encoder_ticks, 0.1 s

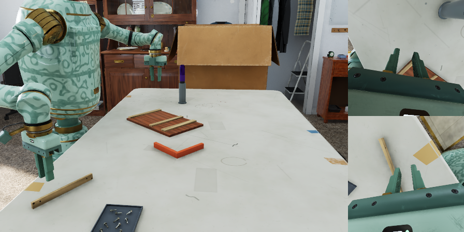R joints -36 49 44 102 95 -107 -43, 223 -599 54, 1 0 -100, -87 49 -1, 24. L joints 55 67 -56 128 112 -115 -12, 372 298 153, 0 0 -100, 96 -26 0, 30. Torso joints 315. Base. Camera 666 -1310 458, -12 95 -30, 99 12 -1
1643,2606,2547,3203,3127,827,1554,24,2677,2813,1406,3504,3322,740,1914,30,315,0,0,2048

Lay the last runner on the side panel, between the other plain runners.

1714,2646,2472,3119,3111,858,1533,24,2677,2814,1406,3505,3322,741,1914,30,315,0,0,2048
